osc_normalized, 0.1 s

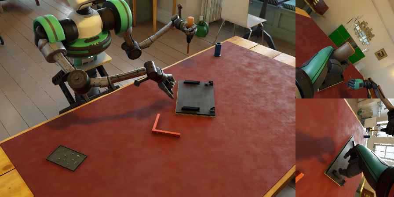R 521 186 841, 52 30 -80, -68 71 -17, 25, tips 15 19 124, 15 74 126, 7 43 74, -10 40 66, -21 39 59. L 347 477 1042, 53 -85 2, -85 -53 -1, 0, tips 15 -44 122, 24 -46 124, 5 -46 123, -9 -35 69, -22 -35 67. Base. Camera 1409 -748 1720, -62 54 -58, 66 75 0

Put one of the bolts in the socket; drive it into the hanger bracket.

[0.000, 0.000, 0.000, 0.000, 0.000, 0.000, 0.49, 0.000, 0.000, 0.000, 0.000, 0.000, 0.000, 0.000, 0.000, 0.000, 0.000, 0.000, 0.000, 0.000, 0.000, 0.000, 0.000, 0.000, 0.000, 0.000, 0.000, 0.000, 1.00, 0.000, 0.000, 0.000, 0.000, 0.000, 0.000, 0.000, 0.000, 0.000, 0.000, 0.000, 0.000, 0.000, 0.000, 0.000, 0.000, -0.134, 0.001]
